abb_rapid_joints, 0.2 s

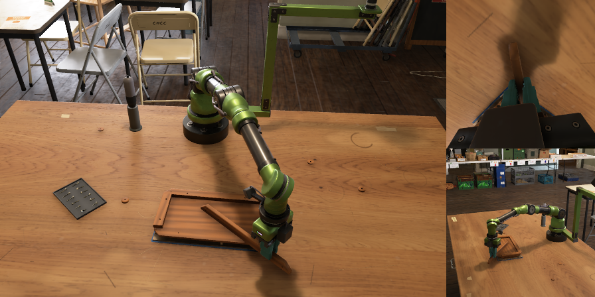R joints -18 68 8 33 -35 94 -56, 569 210 51, -1 0 -100, 76 -65 -1, 13. Camera 1166 121 830, -79 -4 -61, -6 100 1
MoveAbsJ [-18.0,68.5,7.6,33.3,-35.3,94.2,-55.8], vmax, fine, tool0;
g_MoveTo 12.5;

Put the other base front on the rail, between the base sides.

MoveAbsJ [-18.5,66.0,7.3,38.2,-35.1,89.3,-52.3], vmax, fine, tool0;
g_MoveTo 0.0;
